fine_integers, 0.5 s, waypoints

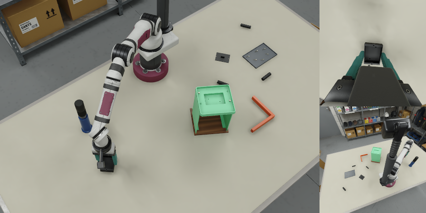R 297 -437 793, 0 1 -100, 67 74 1, 51. Camera 899 -643 2135, -43 33 -84, 61 79 0
29735,-43665,79290,-11238,-29302,-166,5121

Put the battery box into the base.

33190,-28054,90747,-2680,-31119,-438,4185
